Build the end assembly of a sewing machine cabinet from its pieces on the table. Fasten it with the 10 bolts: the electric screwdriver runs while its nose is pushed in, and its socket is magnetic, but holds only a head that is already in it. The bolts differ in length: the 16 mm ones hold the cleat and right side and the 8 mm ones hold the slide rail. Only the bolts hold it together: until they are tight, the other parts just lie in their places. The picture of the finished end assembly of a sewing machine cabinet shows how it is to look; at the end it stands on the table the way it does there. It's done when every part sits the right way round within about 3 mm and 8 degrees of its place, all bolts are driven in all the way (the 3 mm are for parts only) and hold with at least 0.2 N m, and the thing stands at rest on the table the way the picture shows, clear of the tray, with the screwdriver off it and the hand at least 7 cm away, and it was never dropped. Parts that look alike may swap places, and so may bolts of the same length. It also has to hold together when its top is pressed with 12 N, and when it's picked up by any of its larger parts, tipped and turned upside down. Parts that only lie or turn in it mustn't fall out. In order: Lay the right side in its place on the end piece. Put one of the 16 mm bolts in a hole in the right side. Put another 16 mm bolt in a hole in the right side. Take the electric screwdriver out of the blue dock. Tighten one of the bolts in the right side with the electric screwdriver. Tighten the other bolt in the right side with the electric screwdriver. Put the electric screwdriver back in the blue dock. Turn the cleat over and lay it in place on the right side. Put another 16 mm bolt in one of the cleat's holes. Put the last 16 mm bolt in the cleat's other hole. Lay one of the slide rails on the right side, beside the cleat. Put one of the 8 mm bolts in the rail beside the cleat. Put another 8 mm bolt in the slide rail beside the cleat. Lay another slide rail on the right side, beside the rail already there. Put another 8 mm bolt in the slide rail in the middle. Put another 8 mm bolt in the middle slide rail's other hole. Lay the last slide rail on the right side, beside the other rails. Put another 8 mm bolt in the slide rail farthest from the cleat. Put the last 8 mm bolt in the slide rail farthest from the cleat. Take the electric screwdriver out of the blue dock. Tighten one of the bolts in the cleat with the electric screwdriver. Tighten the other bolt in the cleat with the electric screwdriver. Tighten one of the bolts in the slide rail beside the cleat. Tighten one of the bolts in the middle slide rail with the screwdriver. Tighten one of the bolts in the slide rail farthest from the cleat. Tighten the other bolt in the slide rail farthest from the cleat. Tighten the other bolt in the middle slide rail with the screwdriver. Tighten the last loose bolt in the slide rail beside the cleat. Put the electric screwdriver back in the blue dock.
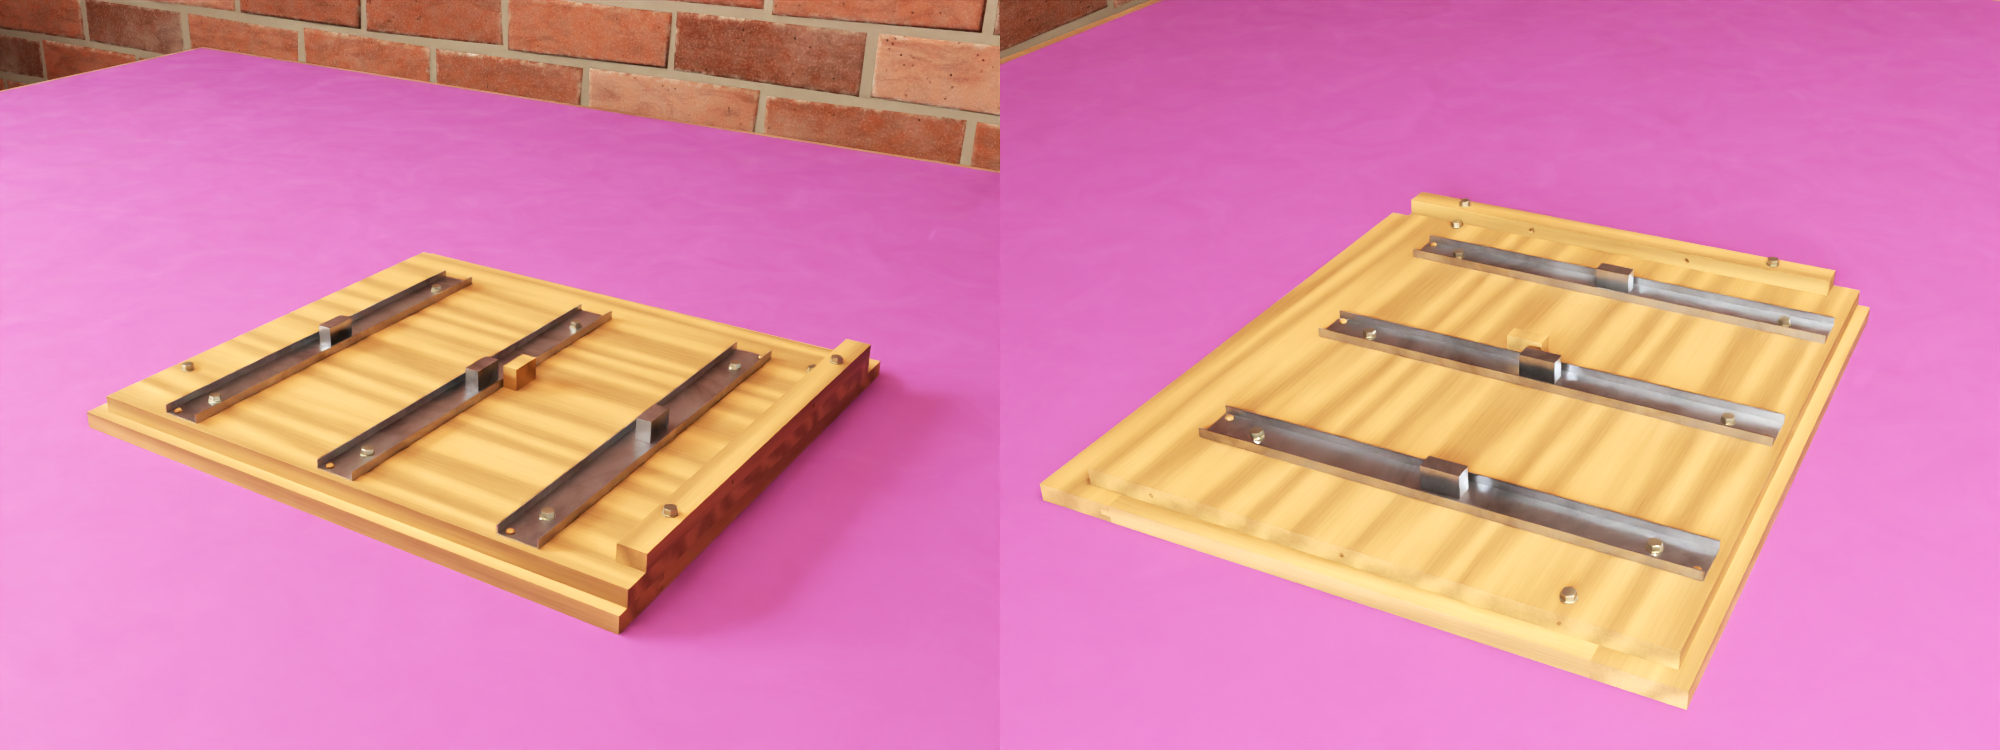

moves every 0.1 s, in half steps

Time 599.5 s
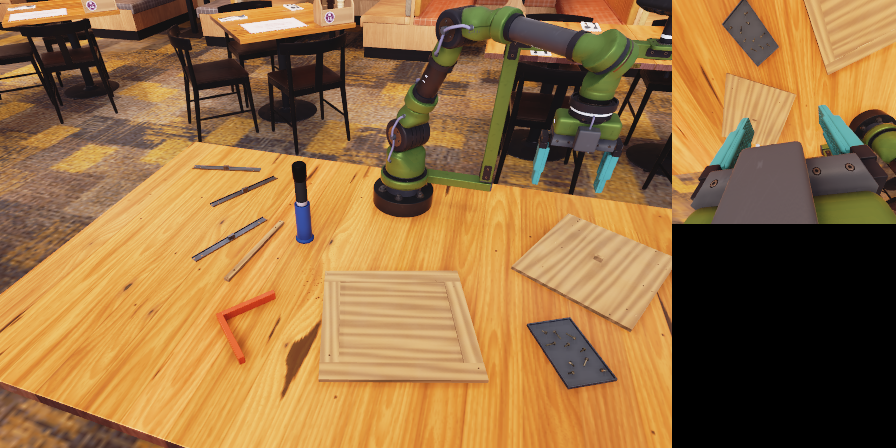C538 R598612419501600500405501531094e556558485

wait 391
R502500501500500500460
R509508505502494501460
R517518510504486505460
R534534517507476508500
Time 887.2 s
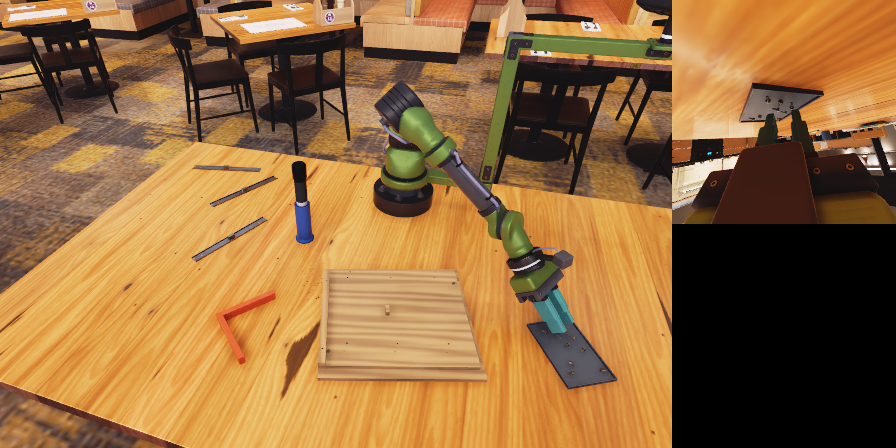C538 R604676389548571448573500568022e524586450

R500524500500496500500
R500520500
R498514499
hold
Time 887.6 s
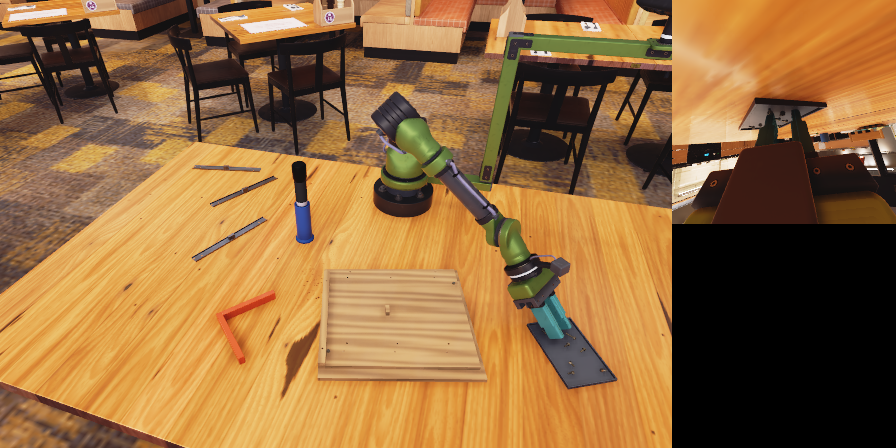C538 R603680389548571449572500569022e522590448

hold
R499502502500500500477
hold
hold
R500502500
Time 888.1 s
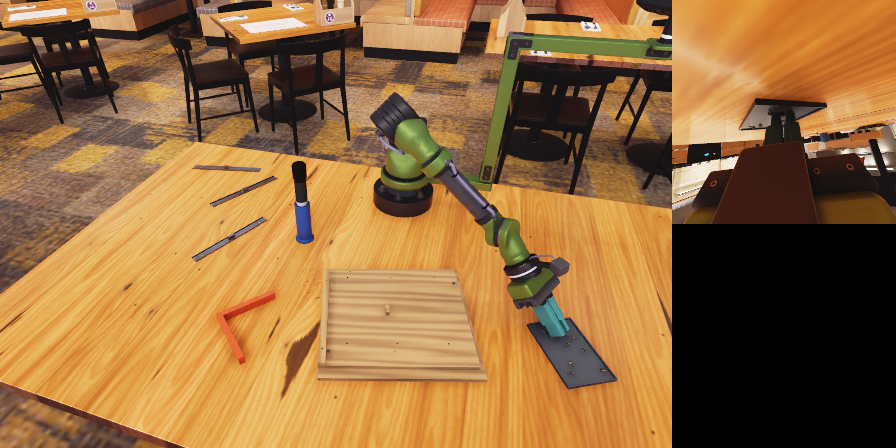C538 R603680390549571449572500569006e522590448

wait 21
R500500500
R500496500
R496484500
R489474503504502498500
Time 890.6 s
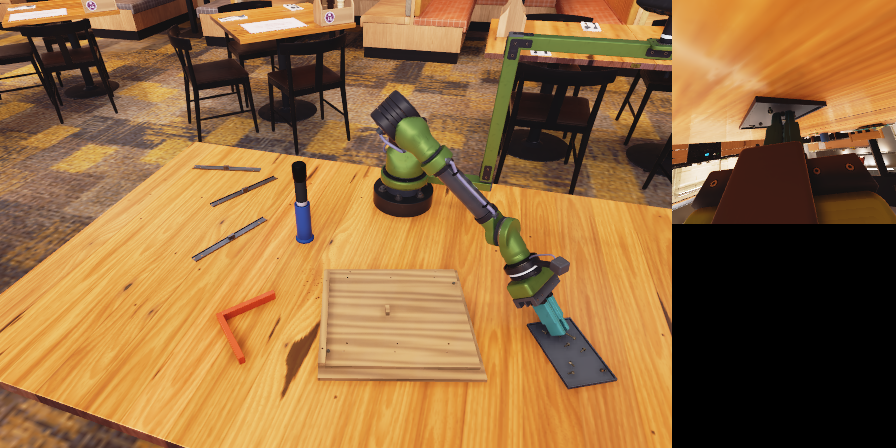C538 R603678390548571449572500569006e522589449

R468472507512506495500
R448474514520510493500
R425476522528516488500
R406480527532520484500
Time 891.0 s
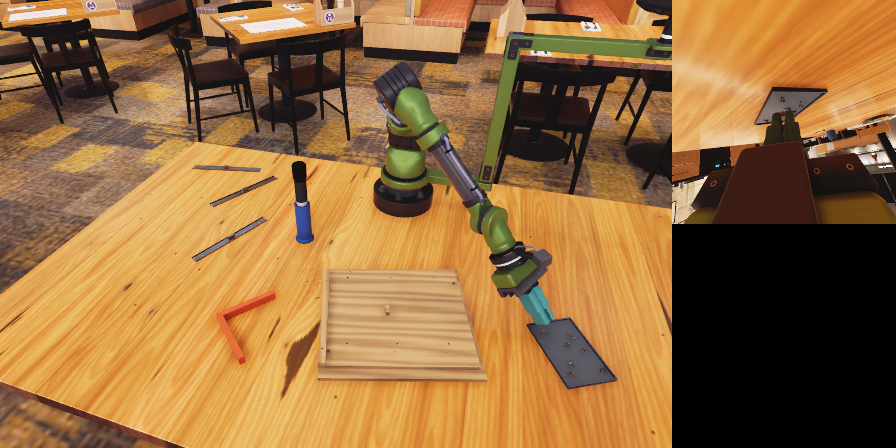C538 R593673392549574455577487562006e524576458

R395482530537522484500
R395482530538524485500e527454550
R394484532538526485500
R392490532540526486500
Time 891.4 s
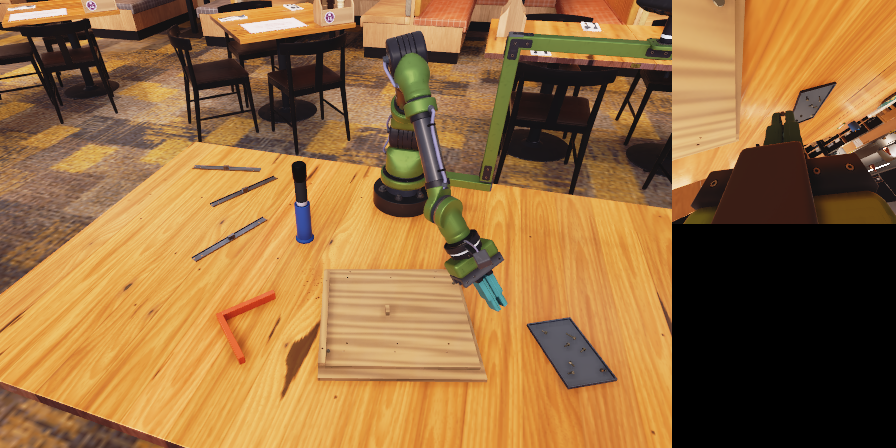C538 R570669399551579466583464542006e528566469

R390490531542528487500
R391492530542528487500
R393496531542530487500
R394498532542532487500
